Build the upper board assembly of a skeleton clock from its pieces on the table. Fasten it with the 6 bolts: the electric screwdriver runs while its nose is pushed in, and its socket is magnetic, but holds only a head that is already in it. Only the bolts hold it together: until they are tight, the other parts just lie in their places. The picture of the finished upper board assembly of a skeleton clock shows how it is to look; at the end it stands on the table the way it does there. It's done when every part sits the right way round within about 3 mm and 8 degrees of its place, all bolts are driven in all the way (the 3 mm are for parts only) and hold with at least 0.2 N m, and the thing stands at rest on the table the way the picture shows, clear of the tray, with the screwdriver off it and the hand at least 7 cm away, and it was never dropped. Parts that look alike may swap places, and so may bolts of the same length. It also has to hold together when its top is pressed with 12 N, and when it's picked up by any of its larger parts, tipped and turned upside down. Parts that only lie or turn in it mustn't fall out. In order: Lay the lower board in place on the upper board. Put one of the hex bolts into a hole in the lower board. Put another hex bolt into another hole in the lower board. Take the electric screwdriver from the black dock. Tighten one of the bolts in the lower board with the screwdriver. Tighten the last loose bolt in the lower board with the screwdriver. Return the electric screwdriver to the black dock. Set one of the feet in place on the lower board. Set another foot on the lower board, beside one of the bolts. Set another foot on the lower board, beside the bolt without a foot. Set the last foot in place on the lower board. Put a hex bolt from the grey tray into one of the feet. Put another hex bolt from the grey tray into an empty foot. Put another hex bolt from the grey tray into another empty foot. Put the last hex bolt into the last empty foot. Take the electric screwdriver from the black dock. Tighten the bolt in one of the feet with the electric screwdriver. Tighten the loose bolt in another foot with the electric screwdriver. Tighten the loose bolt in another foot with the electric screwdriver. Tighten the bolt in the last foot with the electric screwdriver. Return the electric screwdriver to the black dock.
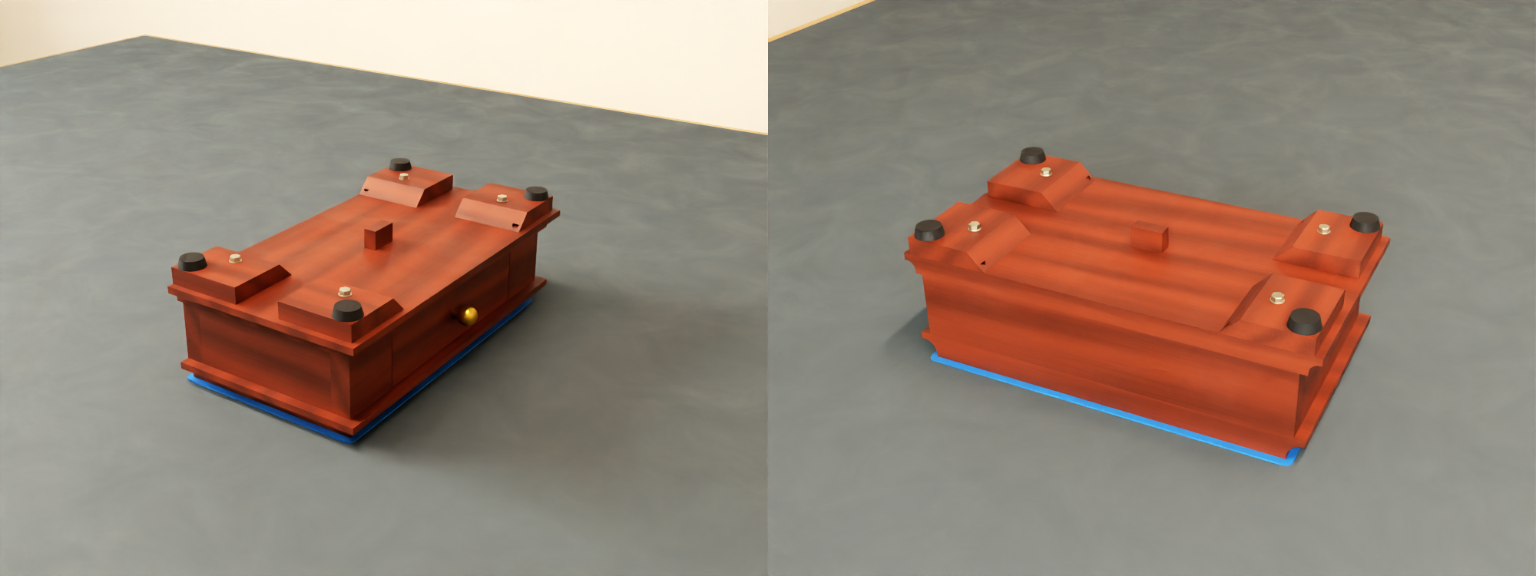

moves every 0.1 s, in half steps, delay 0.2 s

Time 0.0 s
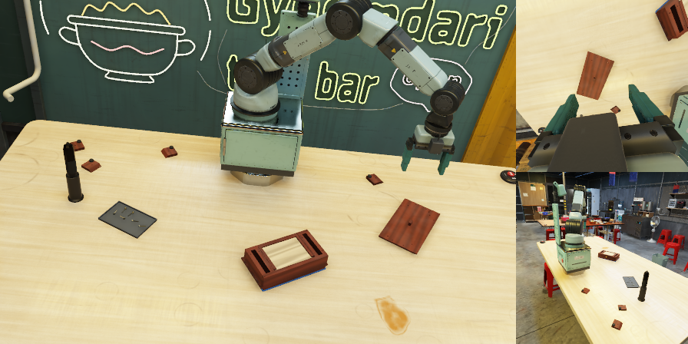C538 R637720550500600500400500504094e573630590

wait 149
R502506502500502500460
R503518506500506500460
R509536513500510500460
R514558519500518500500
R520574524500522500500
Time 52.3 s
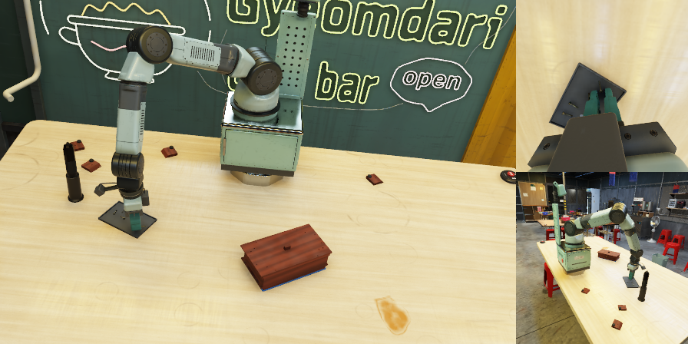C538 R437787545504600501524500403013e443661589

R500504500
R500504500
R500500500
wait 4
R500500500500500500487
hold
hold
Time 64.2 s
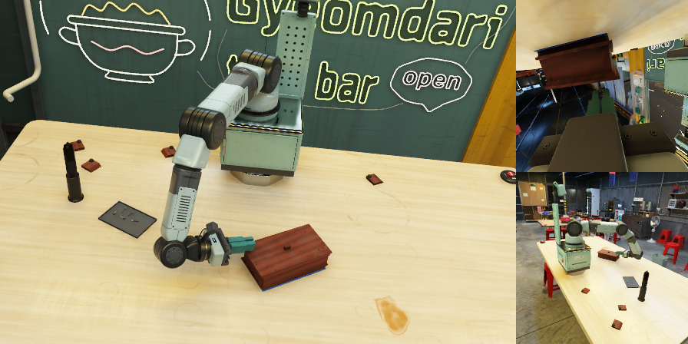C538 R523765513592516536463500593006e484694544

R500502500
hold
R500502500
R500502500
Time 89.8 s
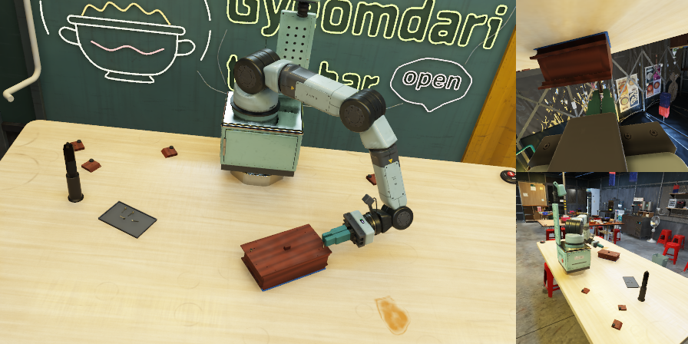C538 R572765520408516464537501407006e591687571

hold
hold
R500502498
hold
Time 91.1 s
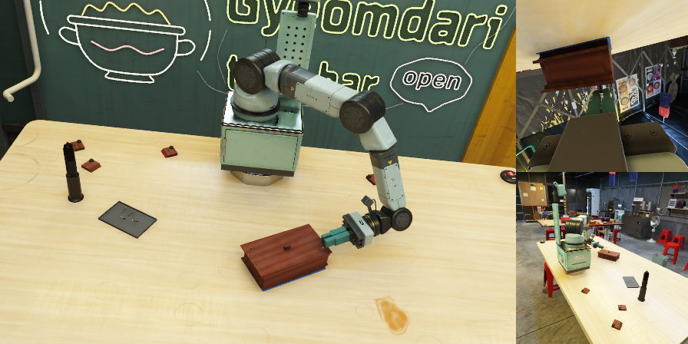C538 R572767521408516464537501407006e591689571

R500506500
R500506500
R500506500
R500506500
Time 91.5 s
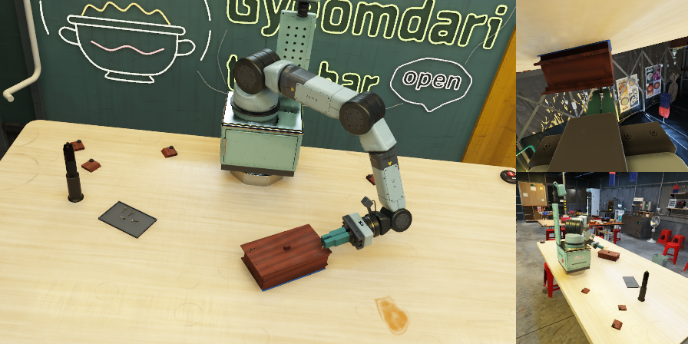C538 R572767521408516464537501407006e591690571

hold
R500502500
R500502500
hold
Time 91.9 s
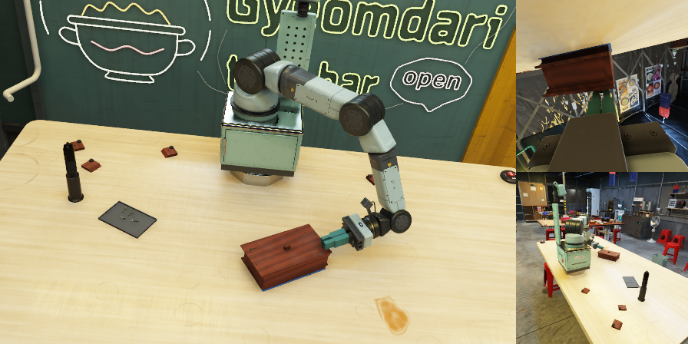C538 R572769520408516464537501407006e591691571

R500504500
hold
R500500500
hold
hold
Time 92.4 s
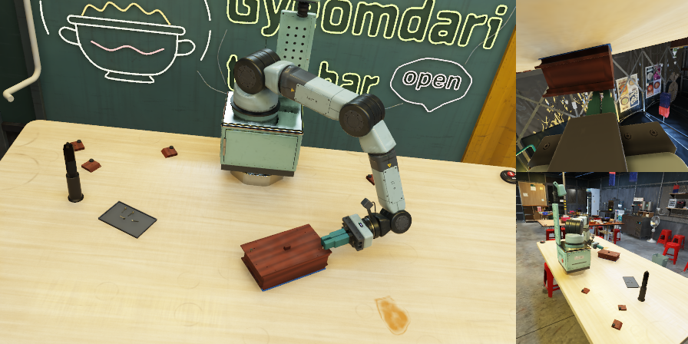C538 R572769520408515464537501407006e591691571

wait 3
R500500500500500500514
R500500500500500500506
hold
hold
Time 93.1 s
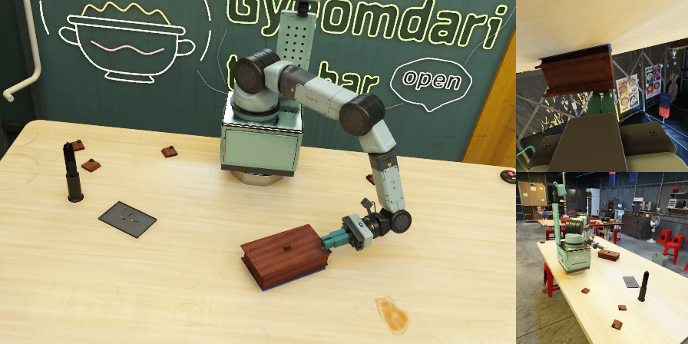C538 R572769521408516464537501407008e591691571

hold
hold
hold
hold
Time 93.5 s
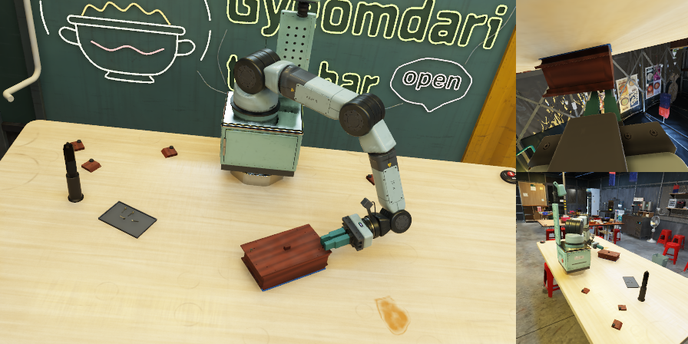C538 R572769521408516464537501407012e591691571

hold
hold
hold
hold
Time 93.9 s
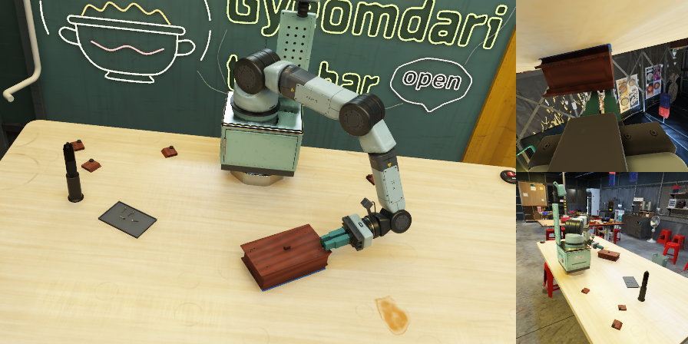C538 R572769521408516464537501407012e591691571

hold
hold
hold
hold
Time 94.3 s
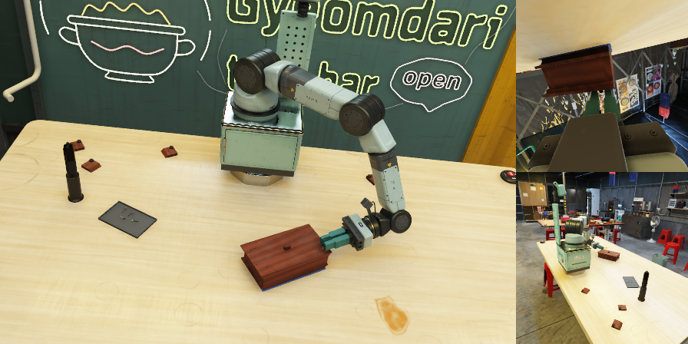C538 R572769521408516464537501407012e591691571

hold
hold
hold
hold
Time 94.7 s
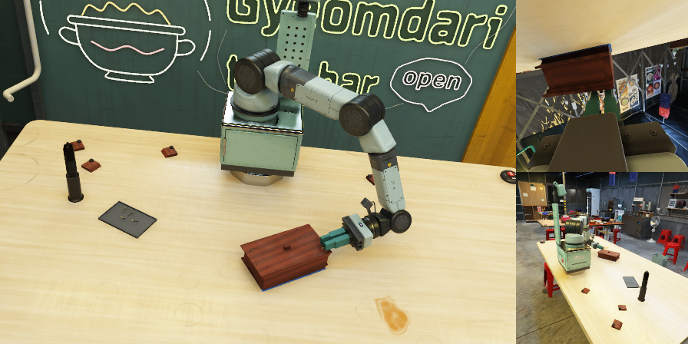C538 R572769521408516464537501407012e591691571

hold
hold
hold
hold
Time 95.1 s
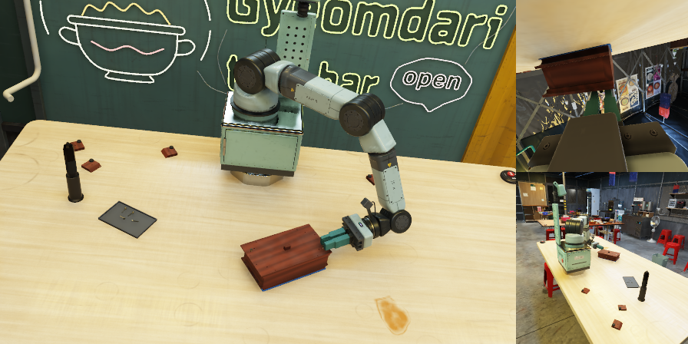C538 R572769521408516464537501407012e591691571

hold
hold
hold
hold
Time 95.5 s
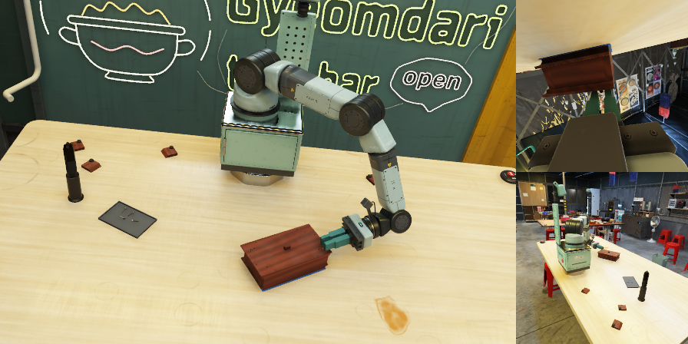C538 R572769521408516464537501407012e591691571

hold
hold
hold
hold
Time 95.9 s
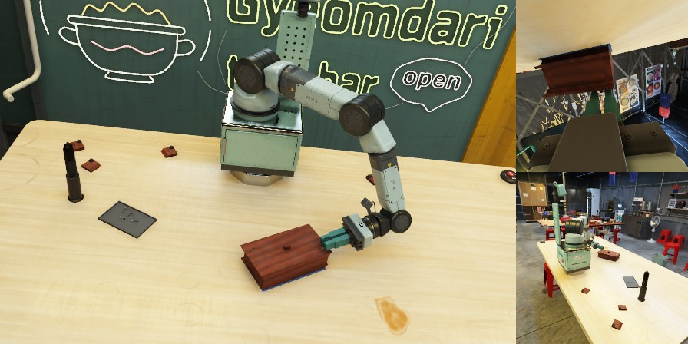C538 R572769521408516464537501407012e591691571

hold
hold
hold
hold
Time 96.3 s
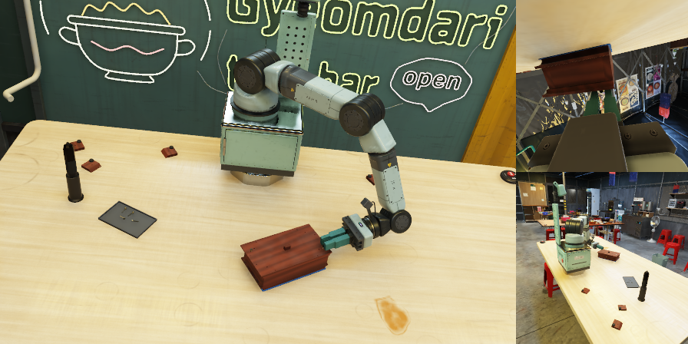C538 R572769521408516464537501407012e591691571

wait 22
R500494500
R500480500
R494462501500502500540
R473444508500506496500
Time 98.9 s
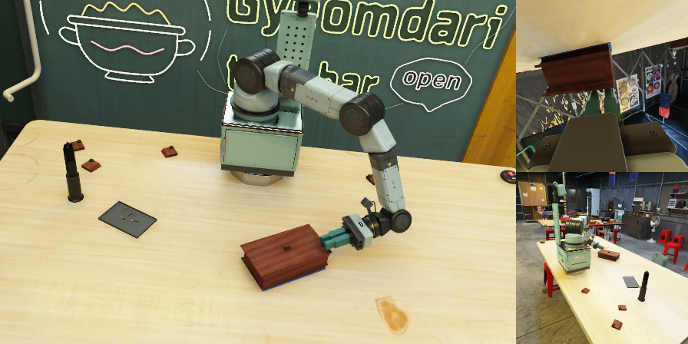C538 R572768521408516464537501407012e591690571

R448438517503512490500
R423448525505518484500
R407464530506522480500
R401478533506524480500
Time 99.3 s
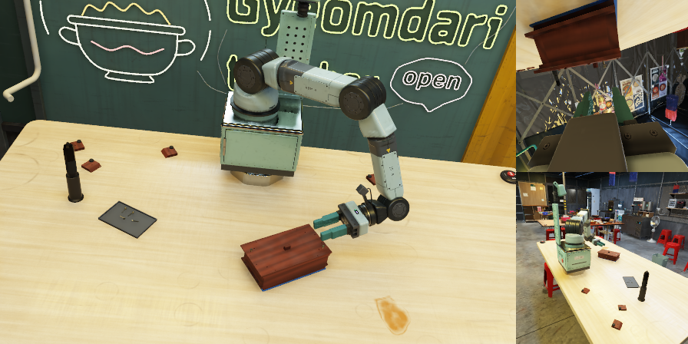C538 R564757523407521469532500405045e589677570

R396484537504526478500
R396486537504526478500
R396486535502526478500
R399484533502526478500
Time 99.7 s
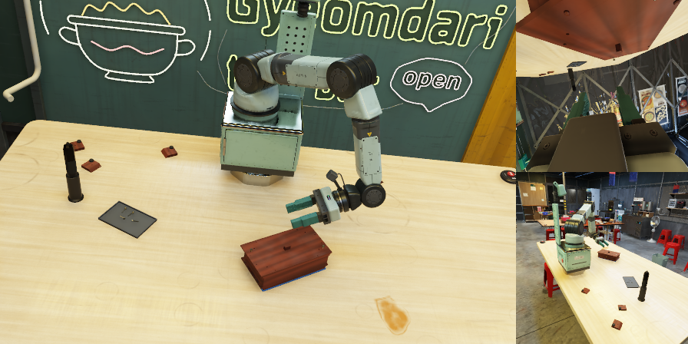C538 R544752530408535485516500401052e577659565

R397484533500526478500
R399484533500524480500
R398484535500524480500
R403484533498524478500
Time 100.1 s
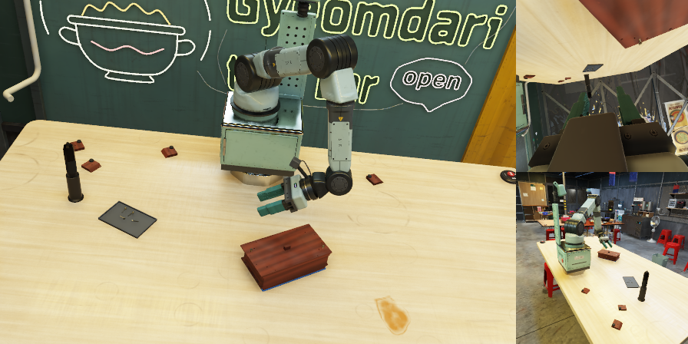C538 R522749536413549502498500400052e561645562

R405484533496524478500
R403484533496524480500
R403484533496524480500
R405484531494524479500
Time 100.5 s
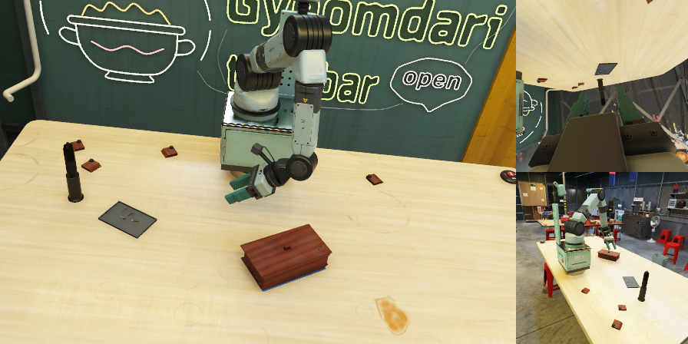C538 R501746543424563515481500402052e544634563

R403484531494524479500
R401482533492524479500
R401482531492524481500
R401482531490524481500
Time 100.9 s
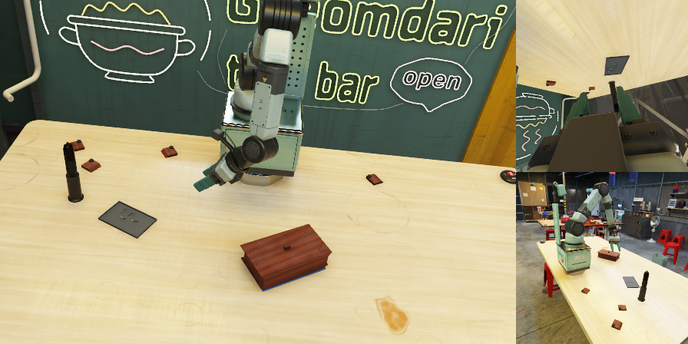C538 R481742549437574525464501407052e526625567

R401482531490524481500
R399482531490524483500
R401484529488524483500
R401484529488524483500
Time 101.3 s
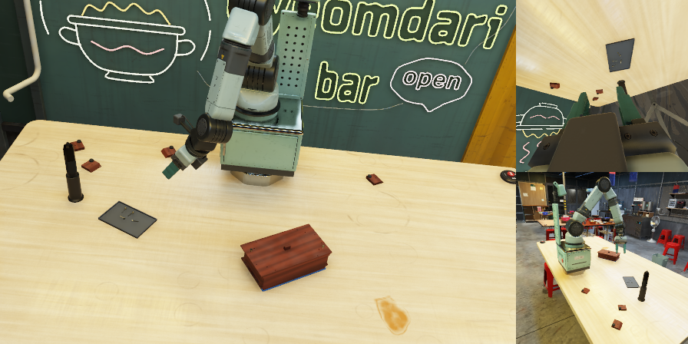C538 R460739556453584529448501414052e509620575

R405482527487524485500
R403480525485524485500
R401478525483524484500
R401478523485524487500
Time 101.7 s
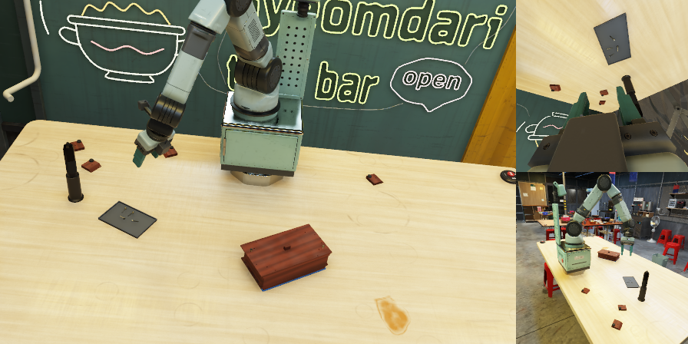C538 R440735561469591528434501425052e494618583

R399480525483524486500
R401482525483524486500
R399482527483524488500
R401484525481524488500
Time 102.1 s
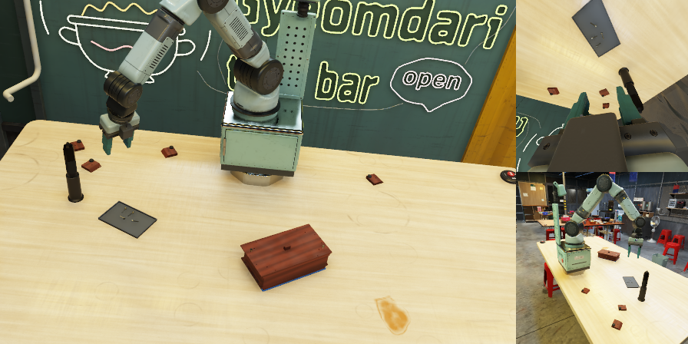C538 R419731566484596521422501438052e480620591

R401486525481524490500
R403490525481522490500
R411500524483520492500
R428516519486518495500
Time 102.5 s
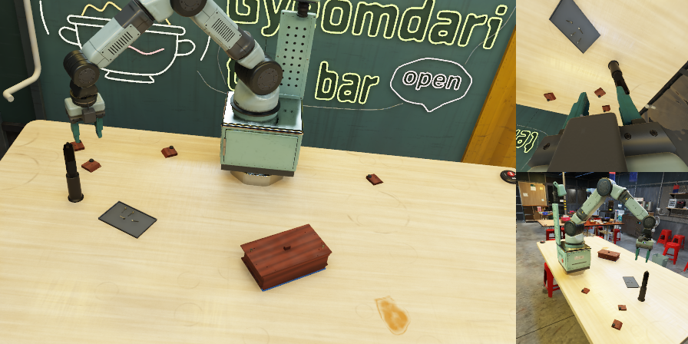C538 R398727571495599510412501452052e465627598

R449528511490514497500
R471530505494508497500
R488524501
hold
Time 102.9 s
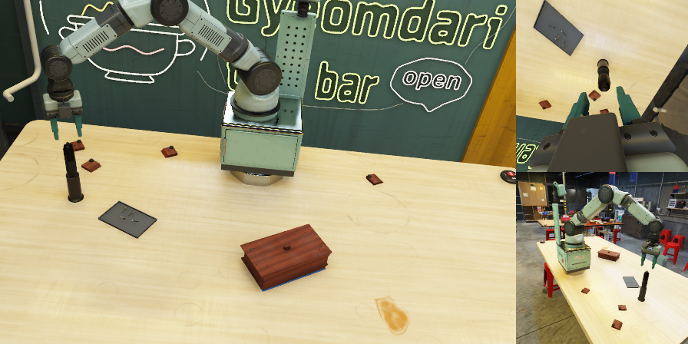C538 R385731574500600501407501463052e453636602

R500504498
hold
hold
hold
hold
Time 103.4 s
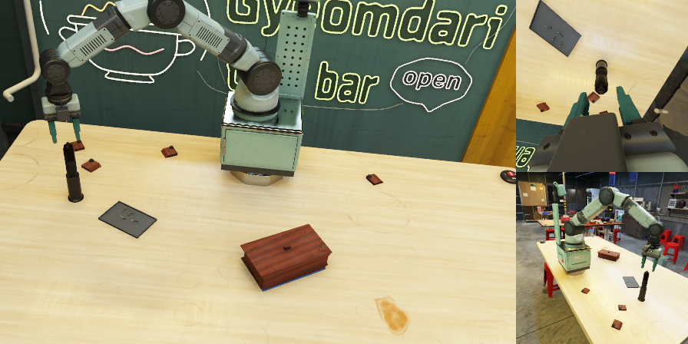C538 R384733574500600501407501463052e451638602

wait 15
R500500500500502500503
R500506500500512500500
R502516500500522500500
R502538500500526500495
R502556500500526500500
R502564500500520500500
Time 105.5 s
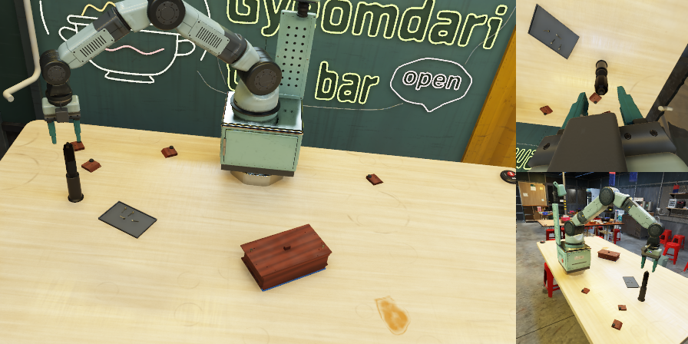C538 R384735574501600501404501471055e451639601

R502562500500512502500
R502560500
R502554502500502500500
R500540500
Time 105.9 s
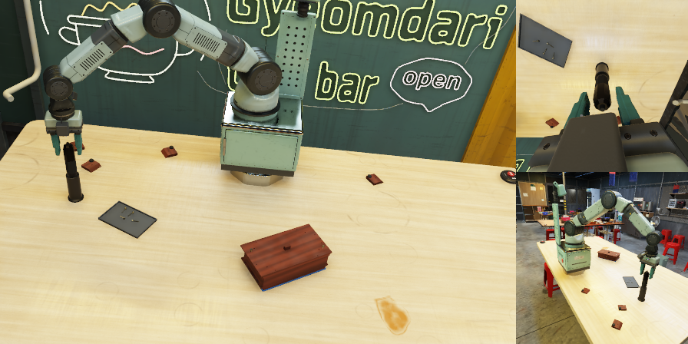C538 R384747574500600501401500485050e448644599

R500528500
R500512498
hold
R500500500
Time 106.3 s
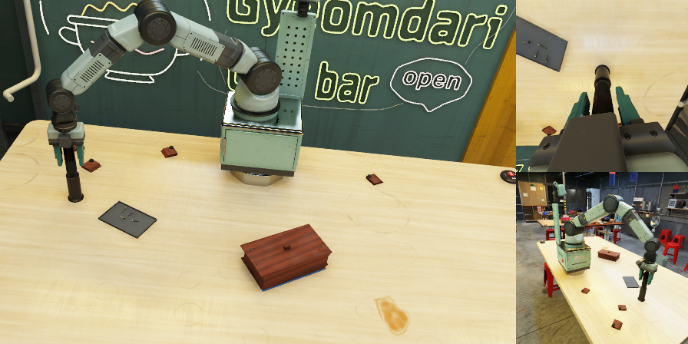C538 R385756574500600501401501486050e446649598

R500500500500500500460
R500500500500500500460
R500500500500500500460
hold
R500500500500500500465
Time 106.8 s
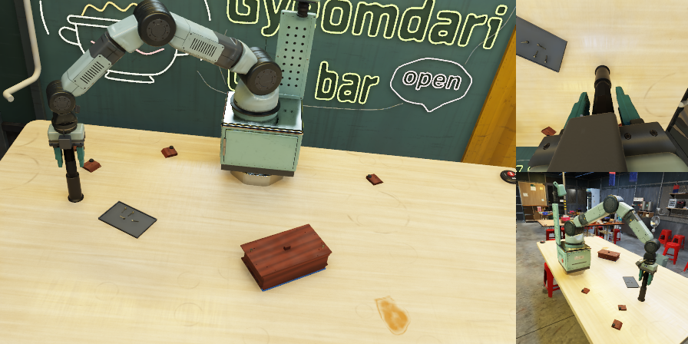C538 R385756574500600501401501486049e446649598

hold
hold
hold
hold
hold
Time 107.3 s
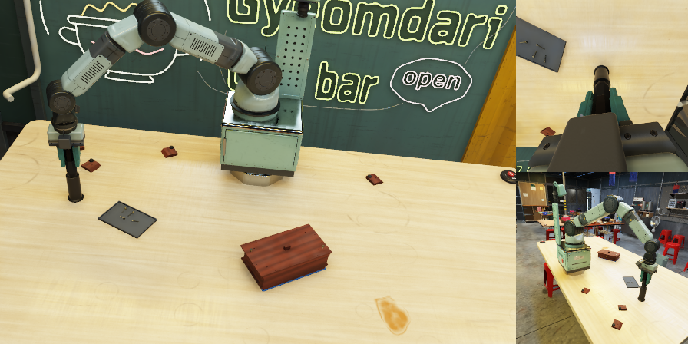C538 R384756574500600501401500486029e446649598

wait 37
R502494500
R502478500
R502454498
R498422500
R498398500
R498390502
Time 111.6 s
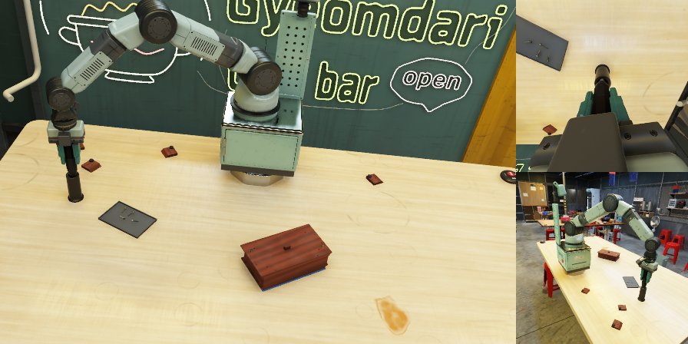C538 R385752574500600501401501486029e447647598

R511400495500498500500
R538414477500494500500
R570442462500492500500
R589466452500490500500
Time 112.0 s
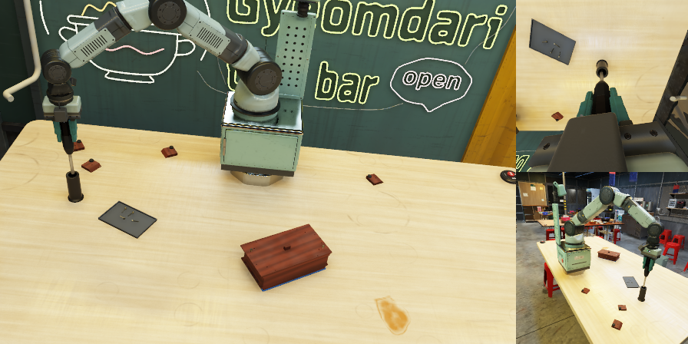C538 R385731574500600501401500485029e453637601

R595486452500488498500
R599496451500486498500
R601498451500486500500
R599498453500488500500
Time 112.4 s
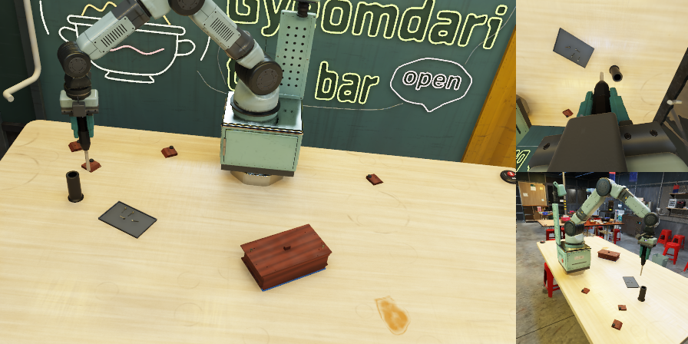C538 R402723565500600501402500478029e465626599

R599498453500488500500
R597500453500488498500
R601500451500486498500
R597500453500486500500
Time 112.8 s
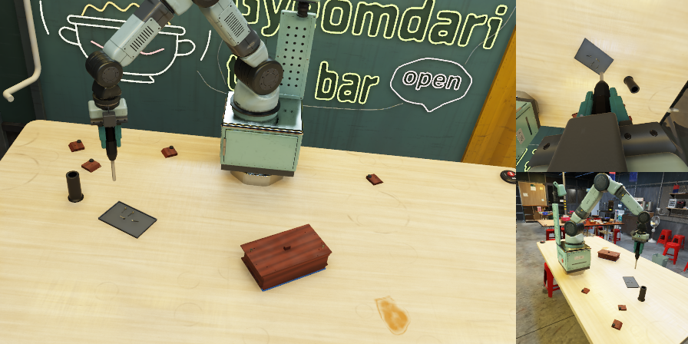C538 R423723556500600501405500469029e477619597

R597500453500486500500
R597500451500486498500
R597500451500488498500
R595496450498488500500
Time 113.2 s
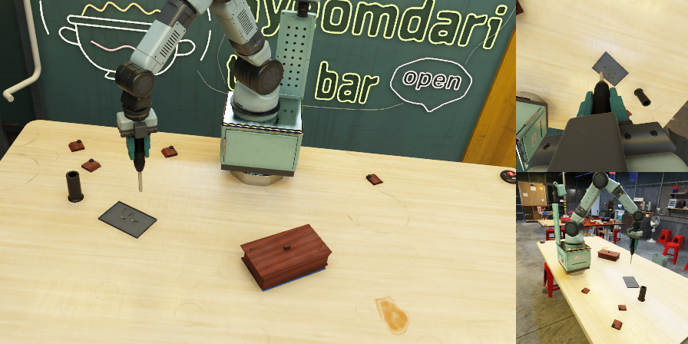C538 R443723546500600501408500460029e486615595

R597494449498486500500
R595494452500486500500
R597498453500488500500
R597500455500488500500
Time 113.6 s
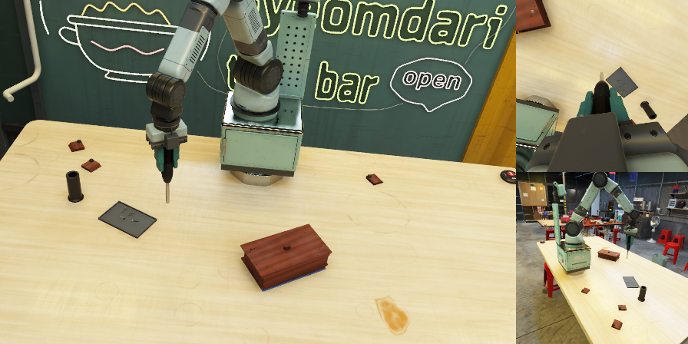C538 R464723536500600500413500451029e494613592

R597500453500488498500
R599500453500486498500
R597502453500486500500
R593508450500488500500
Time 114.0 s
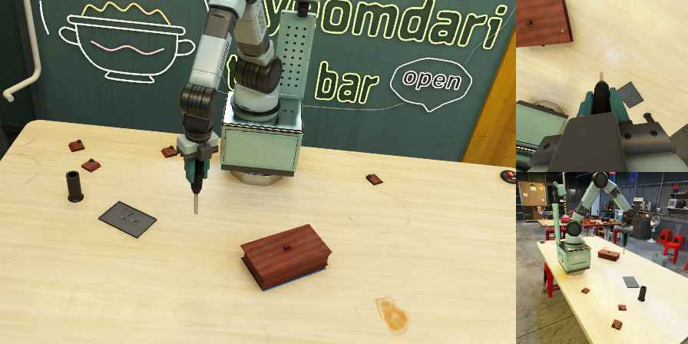C538 R484723526500600501417500444029e501613588

R585516454500490500500
R565528466500492500500
R544536478498494500500
R521532488498496498500
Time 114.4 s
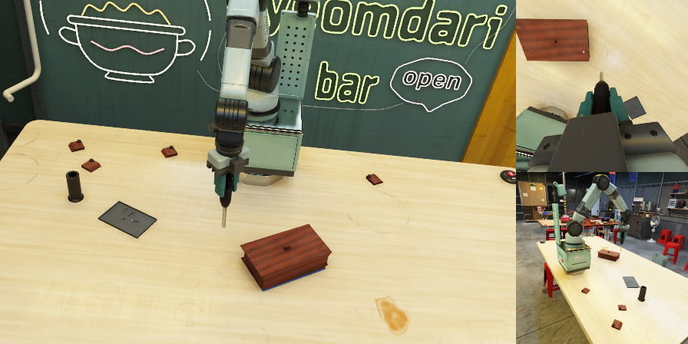C538 R503725517500600501423500437029e507616581

R508520497
R502510500
hold
hold
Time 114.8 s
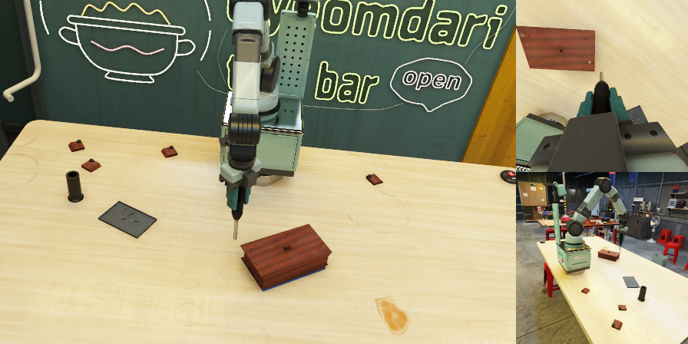C538 R510732514500600500425501434029e508619576

hold
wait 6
R506500499
R516504497
R530508497
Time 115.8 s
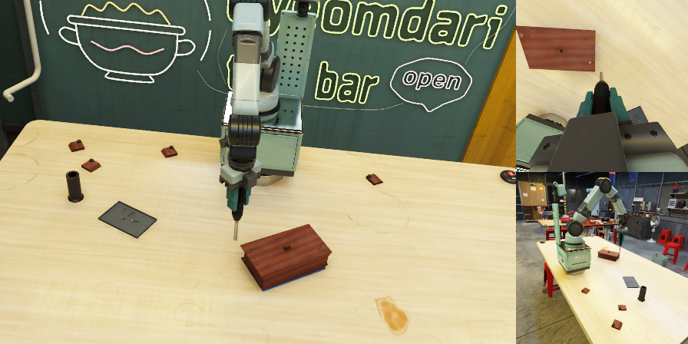C538 R510732514500600500425501434029e508620575

R543512496
R545514496
R534516497
R524518498
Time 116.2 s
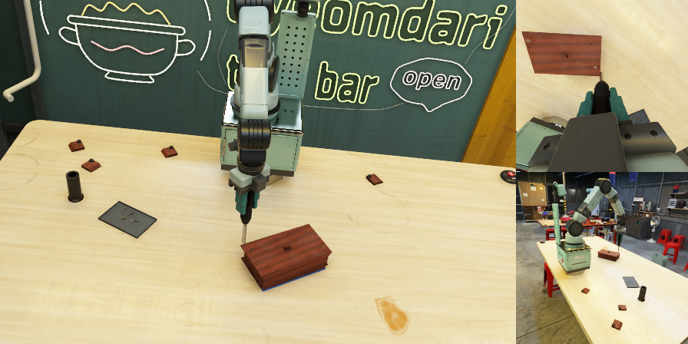C538 R517734513500600500425500434029e510620574

R512516499
R504510498
R502504500
hold
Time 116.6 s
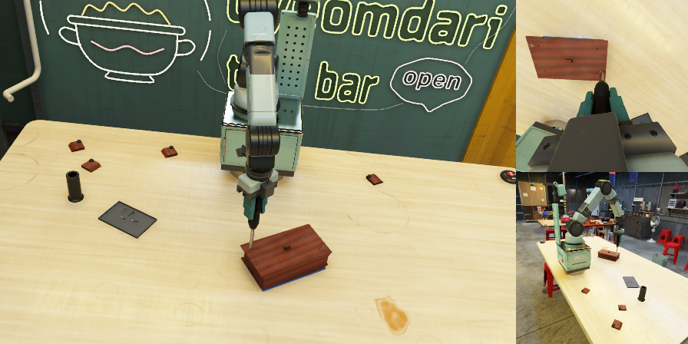C538 R521738513500600500425500434029e513622571

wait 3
R500502500
R500506500
R500508500
R500508500
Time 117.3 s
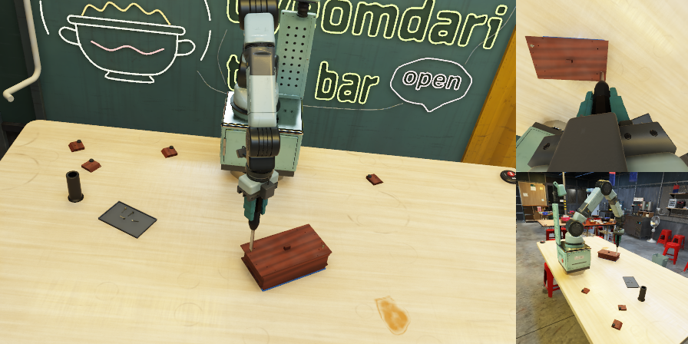C538 R521739513500600500425500434029e513623571

R500510500
hold
hold
hold
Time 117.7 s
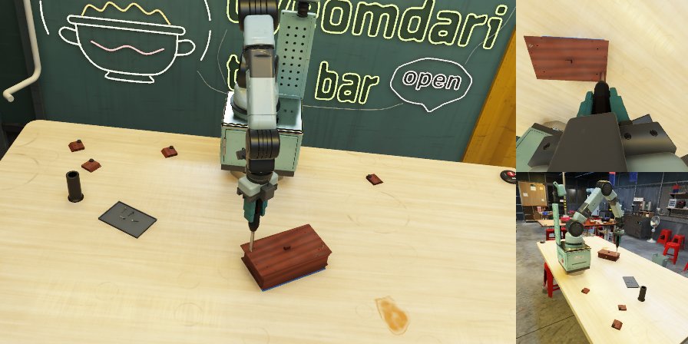C538 R521740513500600501425501434029e513623570

R500506500
R498508500
hold
R500506500500500502500
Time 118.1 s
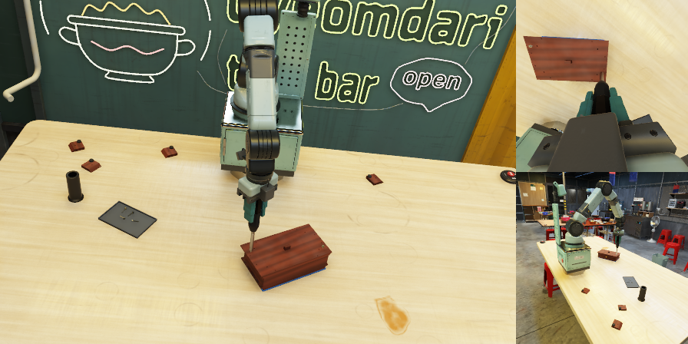C538 R521740513500600501425501434029e513623570

hold
hold
R498506500
R498508500
